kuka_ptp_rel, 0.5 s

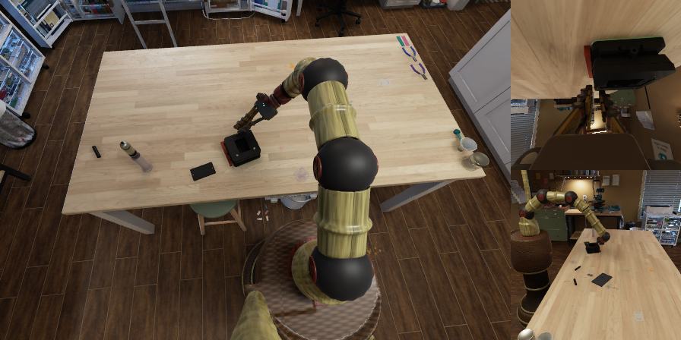R joints 2 52 29 62 55 76 36, 647 197 100, -28 80 -53, -95 -32 1, 13. Torso joints 256. Base. Camera 42 186 965, 41 -4 -91, -9 -100 0

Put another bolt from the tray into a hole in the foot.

PTP_REL {A1 1.29, A2 4.81, A3 -1.02, A4 -3.31, A5 2.92, A6 6.05, A7 -1.25}
